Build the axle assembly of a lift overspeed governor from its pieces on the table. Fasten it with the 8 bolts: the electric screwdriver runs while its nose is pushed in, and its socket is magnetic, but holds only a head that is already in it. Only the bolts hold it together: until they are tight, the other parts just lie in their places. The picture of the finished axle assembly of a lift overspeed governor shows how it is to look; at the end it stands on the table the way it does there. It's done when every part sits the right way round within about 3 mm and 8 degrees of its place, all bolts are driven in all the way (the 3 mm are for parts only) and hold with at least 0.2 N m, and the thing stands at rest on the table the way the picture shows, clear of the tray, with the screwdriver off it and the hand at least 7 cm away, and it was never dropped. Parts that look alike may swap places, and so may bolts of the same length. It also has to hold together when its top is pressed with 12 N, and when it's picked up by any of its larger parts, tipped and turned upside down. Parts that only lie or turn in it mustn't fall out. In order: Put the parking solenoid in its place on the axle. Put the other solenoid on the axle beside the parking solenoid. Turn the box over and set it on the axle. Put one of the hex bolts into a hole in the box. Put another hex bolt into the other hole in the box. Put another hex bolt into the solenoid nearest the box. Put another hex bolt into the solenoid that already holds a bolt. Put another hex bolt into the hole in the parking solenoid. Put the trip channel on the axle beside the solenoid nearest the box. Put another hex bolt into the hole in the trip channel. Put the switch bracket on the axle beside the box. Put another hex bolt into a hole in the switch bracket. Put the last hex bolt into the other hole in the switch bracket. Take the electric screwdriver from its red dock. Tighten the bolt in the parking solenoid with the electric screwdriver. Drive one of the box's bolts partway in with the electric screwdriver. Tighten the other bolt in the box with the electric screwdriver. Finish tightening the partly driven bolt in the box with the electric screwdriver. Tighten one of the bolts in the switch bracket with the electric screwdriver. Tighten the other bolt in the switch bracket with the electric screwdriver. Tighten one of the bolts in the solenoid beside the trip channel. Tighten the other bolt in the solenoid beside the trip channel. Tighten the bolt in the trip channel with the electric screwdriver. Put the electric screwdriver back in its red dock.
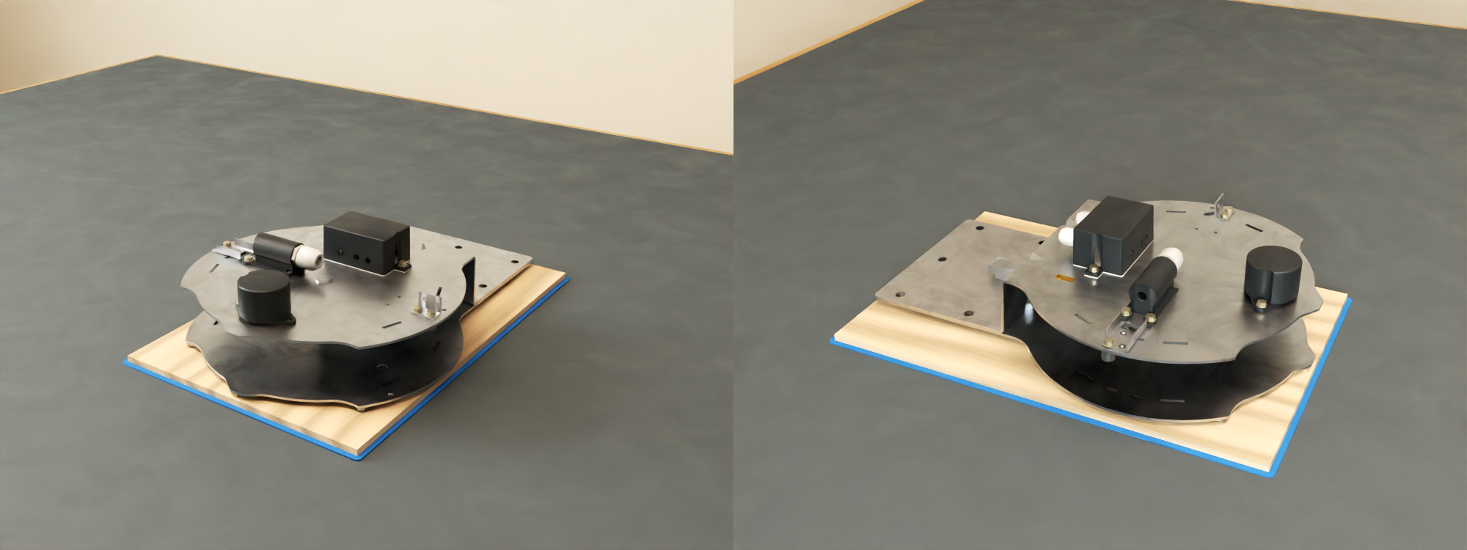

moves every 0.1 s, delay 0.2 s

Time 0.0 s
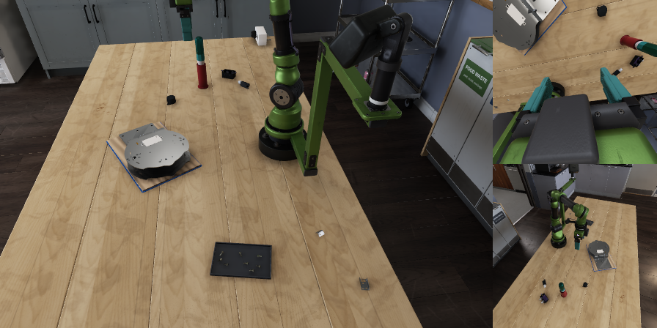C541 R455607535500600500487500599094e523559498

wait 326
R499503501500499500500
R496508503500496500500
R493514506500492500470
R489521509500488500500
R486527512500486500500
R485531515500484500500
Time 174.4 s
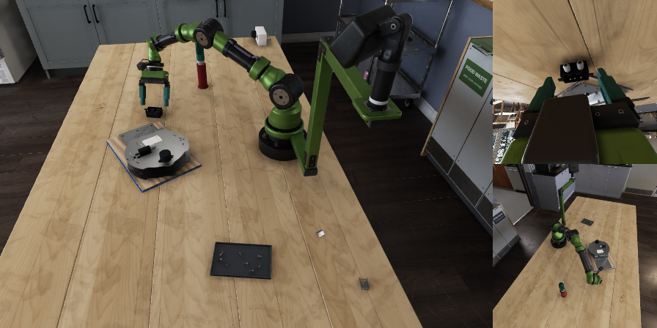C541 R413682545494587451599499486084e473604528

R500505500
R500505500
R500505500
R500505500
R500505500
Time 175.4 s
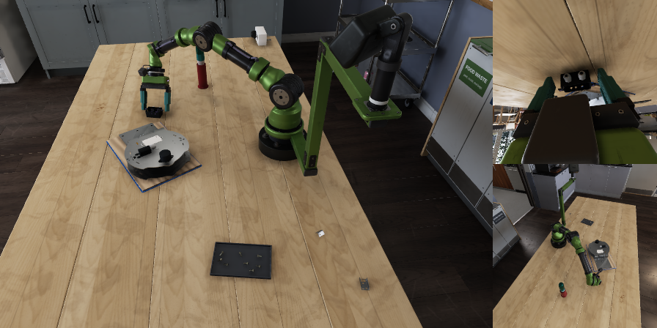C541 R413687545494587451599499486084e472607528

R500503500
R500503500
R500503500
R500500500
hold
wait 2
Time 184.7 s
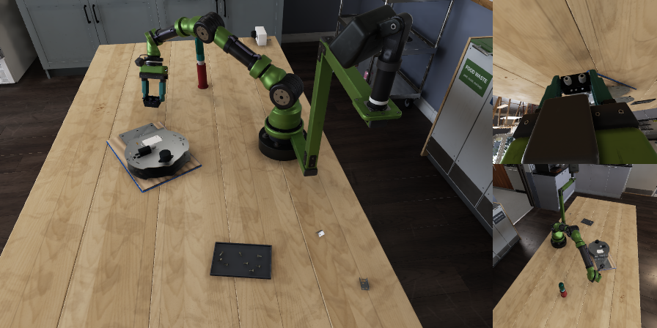C541 R414671546493593465598499479055e476594520

R506483504516508495500
R506487504516508494500
R506490504515508494500
R506494504514508494500
R506496503514508494500
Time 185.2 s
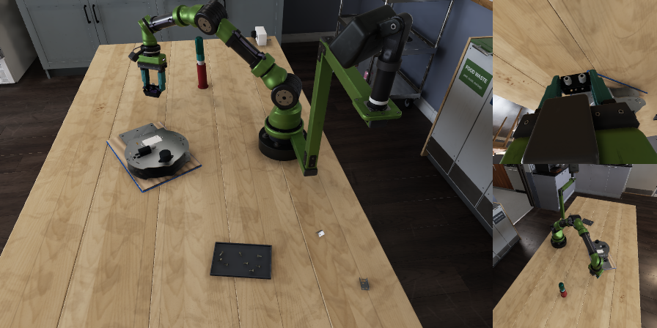C541 R417663548498600492594499465055e478584507

R506497503515508493500
R507498503515508492500
R507500502514508492500
R507500502513508492500
R507500503513507491500
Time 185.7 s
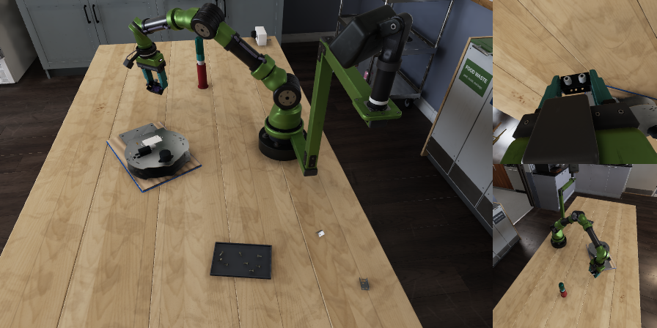C541 R420661550511598519587500451055e476585496

R507500502513507490500
R507501501513508491500
R507503501513508491500
R507505502513508490500
R508507501512508489500
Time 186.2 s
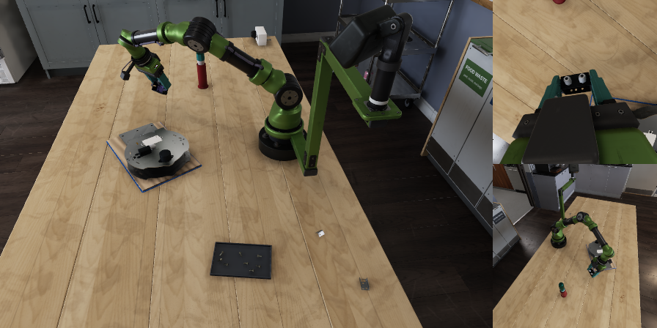C541 R424661551533585541578500437055e470594488

R509510500512508489500
R509514499511508488500
R508517499510508488500
R508518499510507489500
R507519499508506491500
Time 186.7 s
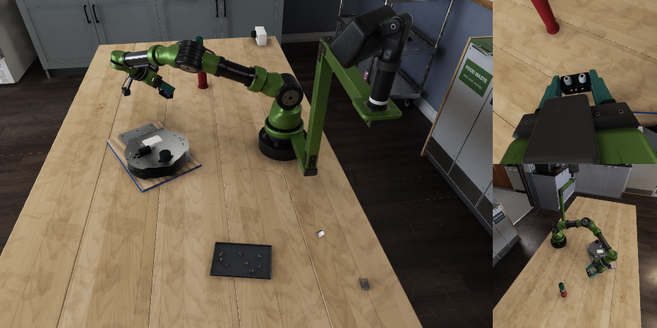C541 R429668551557565551567499426055e462610485

R505519499506505493500
R504518501504504495500
R502516501502502497500
R500511500
hold
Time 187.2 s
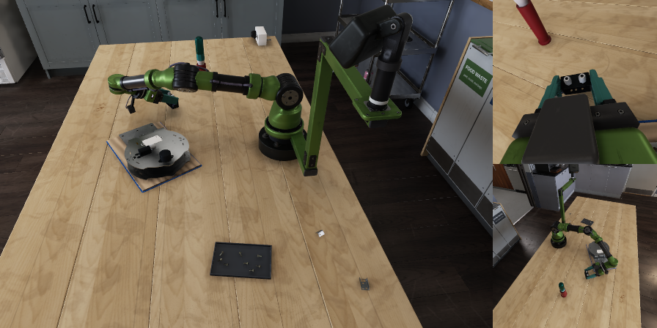C541 R432678551568552552561500420055e458624487

hold
hold
hold
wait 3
R500502501
R499504502
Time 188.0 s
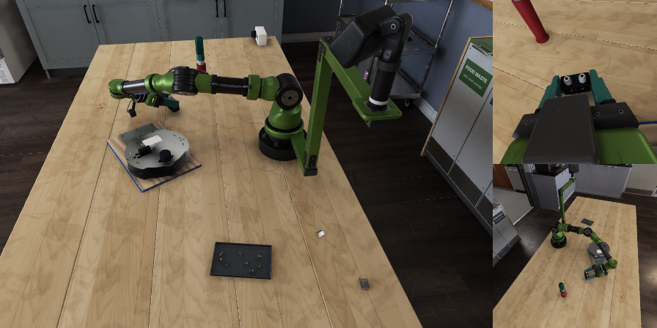C541 R431679551568552552561500421055e458625487

R499505502
R500505501
R500505500
R500504499
hold
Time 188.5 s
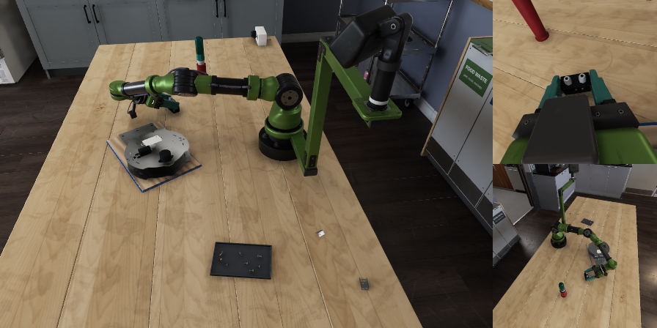C541 R431681551568552552561500421055e458627488

R500502500
R500503500
R500503500
R500500500
hold
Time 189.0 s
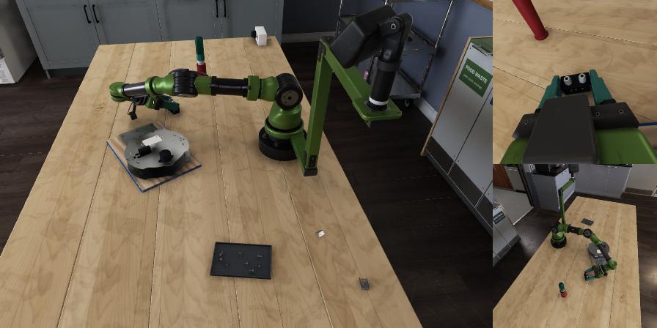C541 R431682551568551552561500421055e458627488

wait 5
R500500500500500500514
R500500500500500500508
hold
hold
hold
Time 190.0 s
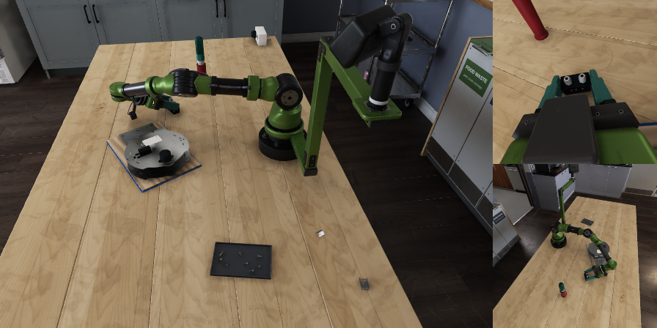C541 R431682551568552552561500421067e458627488

hold
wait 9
R500499500
R500493500
R500485499
R500480500
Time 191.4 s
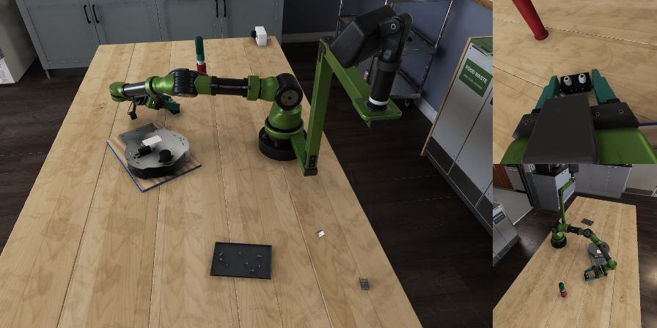C541 R431681551568552552561500421063e458626488

R501479501499500501500
R502485501498500503500
R501492500497500504500
R500498500495500507500
R499501500493500510530
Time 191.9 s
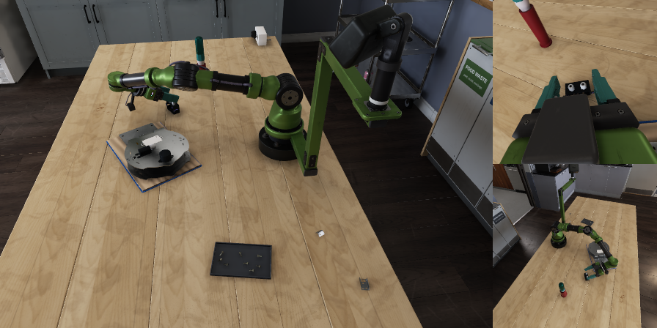C541 R432672551566556551561500421063e459618486

R500502500491500512500
R501502500489500513500
R500502500489500514500
R499502499489500514500
R499502499489500514500
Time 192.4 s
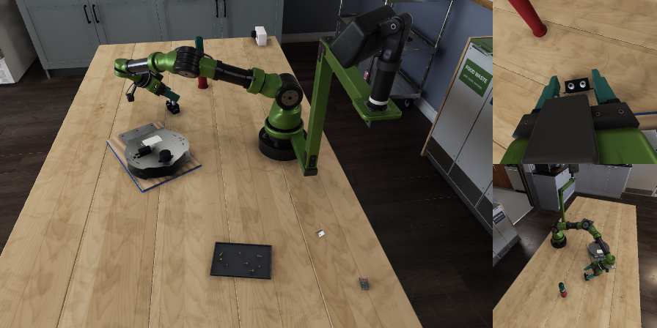C541 R432673551553575540561499421066e464605488

R499502499489500515500
R499502500490500515500
R499501500489500514500
R499501500489500514500
R499501499489500514500
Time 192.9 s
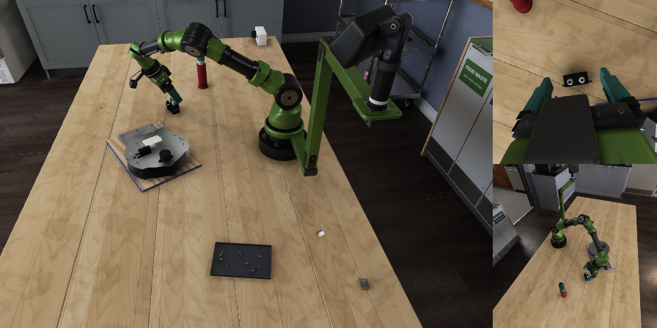C541 R431674551527594520561500421093e471591493

R499501499489500514500
R498500499489500515500
R498500499489500515500
R499500499489500514500
R499500499489500514500
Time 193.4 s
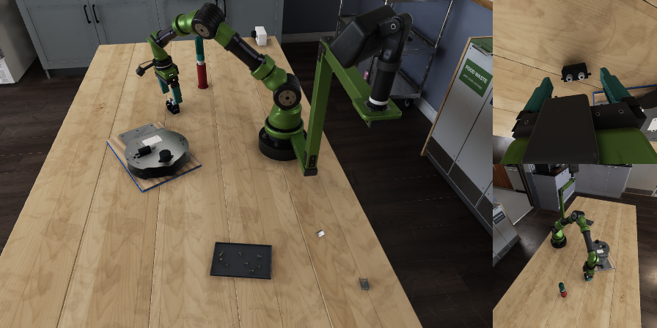C541 R430675550500600499561500421093e480582502

R499499499489500514500
R499498499489500514500
R499498499489500514500
R500498499489500515500
R500498499489500515500
